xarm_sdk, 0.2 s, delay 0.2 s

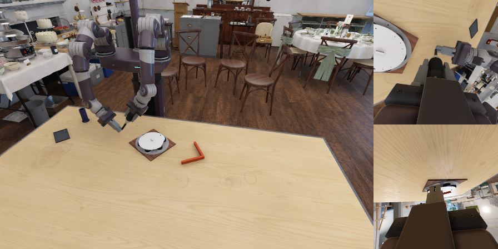R 425 29 65, 8 71 -70, -99 12 1, 2. L 438 125 181, -8 -57 -82, -12 -81 58, 37. Base. Camera 1240 593 782, -79 -15 -59, -20 98 2
right.set_servo_cartesian([424.8, 29.0, 64.5, 179.5, 45.6, -97.2])
right.set_gripper_position(17)
left.set_servo_cartesian([438.4, 124.9, 181.4, 144.7, -0.3, -7.9])
left.set_gripper_position(337)
base.move(0.0, 0.0, 0.0)

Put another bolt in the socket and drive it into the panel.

right.set_servo_cartesian([424.4, 31.6, 63.6, 179.6, 45.8, -97.1])
right.set_gripper_position(23)
left.set_servo_cartesian([437.9, 124.5, 181.7, 144.7, -0.2, -8.0])
left.set_gripper_position(251)
base.move(0.0, 0.2, 0.0)
